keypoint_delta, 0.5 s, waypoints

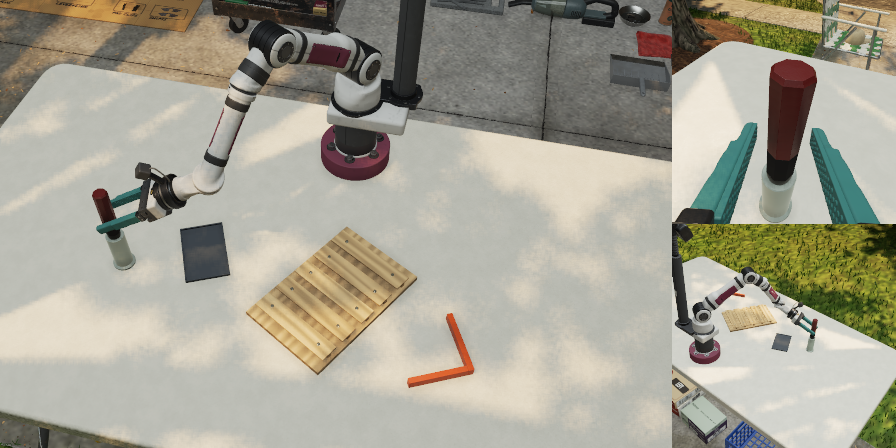R -457 1088 907, -90 43 -4, -5 1 100, 50. Camera 1241, 1 77 63, 100 -1 0

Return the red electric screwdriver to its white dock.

R545480503500500487499500511
